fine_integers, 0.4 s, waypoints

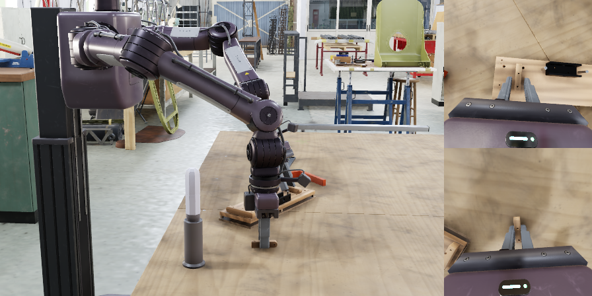R 531 -447 774, 0 0 -100, 16 -99 0, 12. L 586 -93 802, 39 -26 -88, -55 -83 0, 26. Base. Camera 561 -1652 1265, -10 97 -22, 99 10 0
53052,-44701,77424,31307,2562,-40,1196,58617,-9322,80190,27940,-8390,6952,2594,0,0,0

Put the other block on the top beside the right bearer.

52527,-42708,80941,31386,1467,-32,0,58352,-7466,83472,27931,-8391,6943,2594,-4,6,4
